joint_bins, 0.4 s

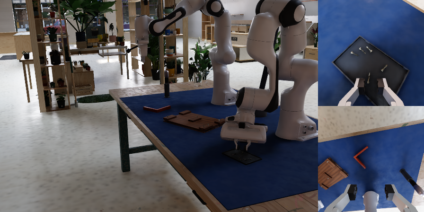R joints 0 -1 -10 120 0 61 0, 591 -454 330, 0 0 -100, -17 -99 0, 50. L joints -33 18 21 158 -134 45 -12, 408 467 29, 43 54 -72, 79 -62 0, 21. Camera 1180 1678 610, -30 -92 -26, -95 32 -3

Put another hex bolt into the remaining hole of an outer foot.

128 128 128 128 128 128 128 160 128 134 127 126 122 131 130 66
